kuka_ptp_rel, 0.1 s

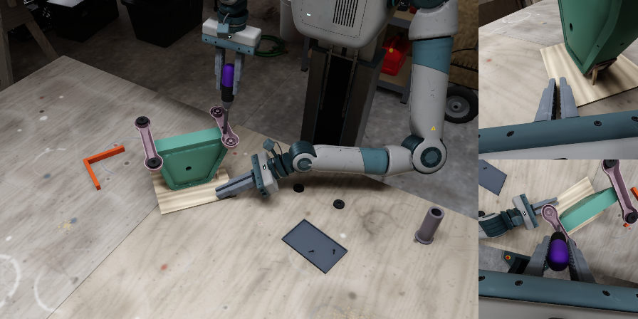R joints 102 30 -91 118 -81 93 -102, 502 -103 335, 4 -6 -100, 18 -98 6, 33. L joints 23 22 -57 101 -160 33 12, 583 -81 22, 56 -69 -46, -78 -63 -1, 8. Torso joints 752. Base. Camera 1266 411 976, -61 -38 -70, -53 84 0

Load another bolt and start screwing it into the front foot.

R: PTP_REL {A1 -0.15, A2 0.75, A3 0.43, A4 -0.33, A5 0.47, A6 -0.20, A7 -0.93}
R: GRIP(23.3)
L: GRIP(9.0)
